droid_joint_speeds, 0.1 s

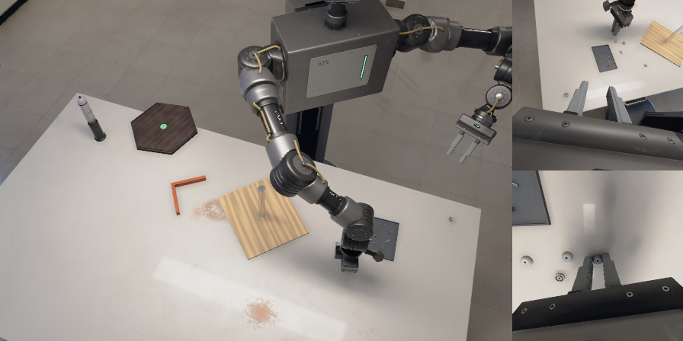R joints 85 4 -121 63 -60 9 -96, 595 -110 20, 0 0 -100, 93 -37 0, 18. L joints 52 76 -41 133 -59 5 -94, 437 290 267, 36 -61 -71, -86 -50 -1, 33. Torso joints 739. Base. Camera 1056 -507 1402, -54 13 -83, 27 96 -3

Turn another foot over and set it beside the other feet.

[-0.04, 0.01, -0.01, 0.00, 0.03, -0.03, 0.00, 0.86, 0.00, 0.00, 0.00, 0.00, 0.00, 0.00, 0.00, 0.70, 0.000, 0.000, 0.000, 0.00]
